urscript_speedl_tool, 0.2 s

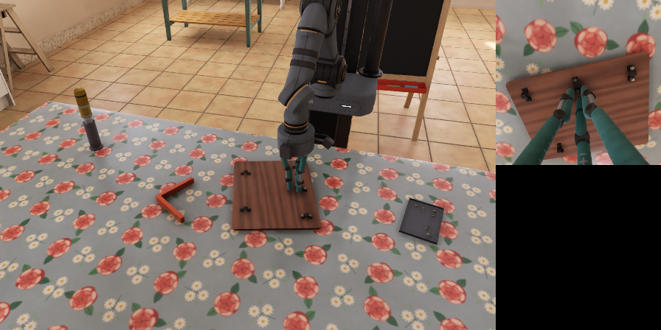R 134 736 869, 6 100 -1, 51 -4 -86, 18. Base. Camera 766, -1 60 80, 100 1 0

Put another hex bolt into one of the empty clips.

speedl(in_tool([0.027, 0.033, -0.061, 0.01, 0.01, -0.13]), a=5)
rq_move(220)
set_base([0.000, 0.000, 0.00])
